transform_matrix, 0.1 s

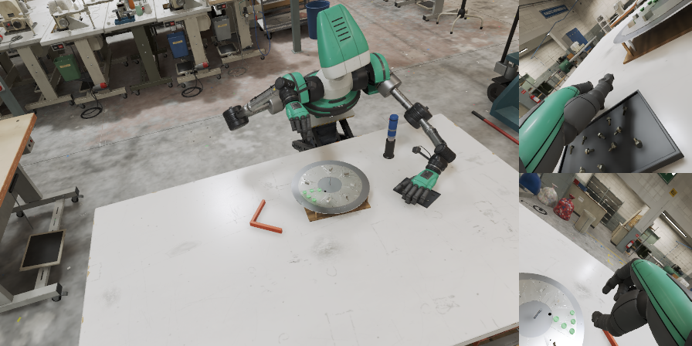R 530 -299 268, 42 0 -91, 91 0 42, 18, tips 15 23 125, 15 70 125, 6 43 74, -10 40 66, -21 39 59. L 737 46 -14, 16 -35 -92, -39 84 -38, 0, tips 64 -95 80, 23 -81 105, 5 -85 111, -13 -78 106, -32 -69 91. Base. Camera 1565 -663 1064, -75 12 -66, 26 96 -13
right matrix: 0.000 0.909 0.418 0.530 1.000 0.000 0.002 -0.299 0.001 0.418 -0.909 0.268; gripper: 0.018; thumb: 0.015 0.023 0.125; index: 0.015 0.070 0.125; middle: 0.006 0.043 0.074; ring: -0.010 0.040 0.066; little: -0.021 0.039 0.059
left matrix: -0.906 -0.392 0.162 0.737 -0.424 0.837 -0.347 0.046 0.000 -0.382 -0.924 -0.014; gripper: 0.000; thumb: 0.064 -0.095 0.080; index: 0.023 -0.081 0.105; middle: 0.005 -0.085 0.111; ring: -0.013 -0.078 0.106; little: -0.032 -0.069 0.091
base: 0.000 0.000 0.000

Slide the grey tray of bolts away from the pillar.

right matrix: 0.000 0.909 0.418 0.531 1.000 -0.001 0.001 -0.299 0.001 0.418 -0.909 0.268; ring: -0.010 0.040 0.065
left matrix: -0.906 -0.392 0.157 0.730 -0.422 0.839 -0.343 0.056 0.003 -0.377 -0.926 -0.018; middle: 0.005 -0.084 0.112
